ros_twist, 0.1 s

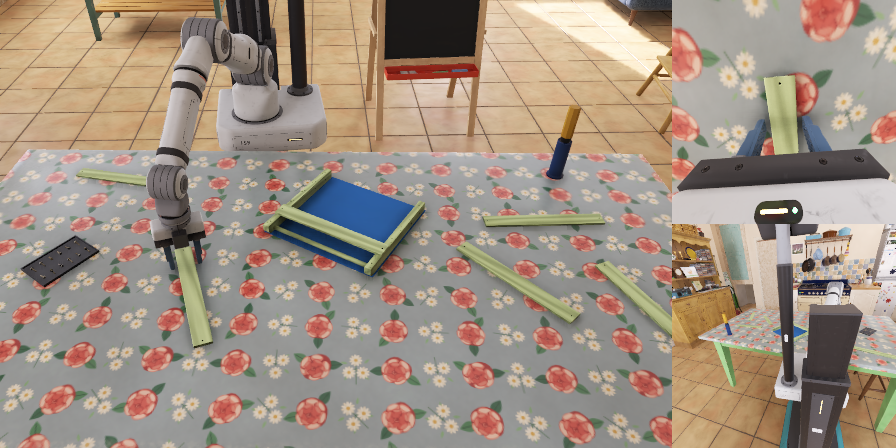R 706 -180 782, 0 -1 -100, -22 98 -1, 52. Base. Camera 1680 56 1672, -76 9 -64, 12 99 0

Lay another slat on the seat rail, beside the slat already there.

twist: {linear: {x: -0.002, y: -0.005, z: -0.024}, angular: {x: 0.00, y: 0.00, z: 0.00}}
gripper: {position: 0.052}
cmd_vel: {linear: {x: 0.000, y: 0.000}, angular: {z: 0.00}}
